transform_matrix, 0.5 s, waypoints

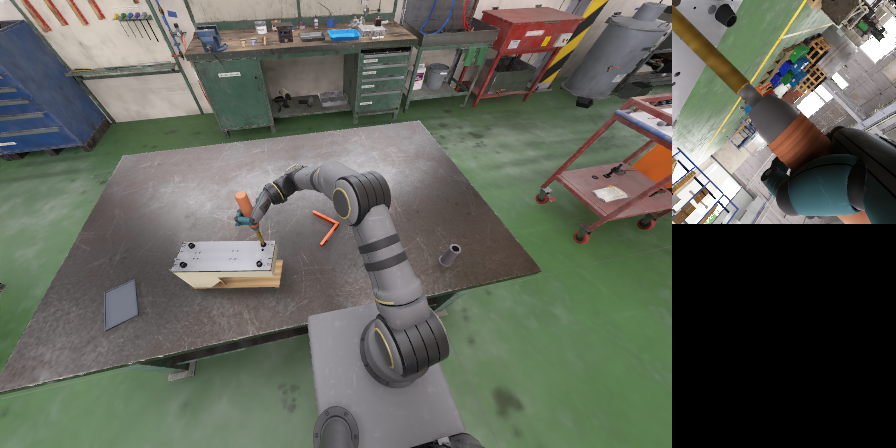R 446 353 1061, 11 99 -8, -99 11 -5, 0, tips 30 55 85, 16 30 60, 5 29 59. Base. Camera 12 145 1549, 58 -12 -81, -20 -98 0
matrix: 0.044 -0.993 0.112 0.446 -0.086 0.108 0.990 0.353 -0.995 -0.053 -0.080 1.061; gripper: 0.000; thumb: 0.030 0.055 0.085; index: 0.016 0.030 0.060; middle: 0.005 0.029 0.059
base: 0.000 0.000 0.000

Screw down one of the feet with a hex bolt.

matrix: 0.054 -0.992 0.114 0.446 -0.095 0.108 0.990 0.341 -0.994 -0.064 -0.089 1.063; thumb: 0.029 0.058 0.084; index: 0.018 0.039 0.047; middle: 0.005 0.039 0.047
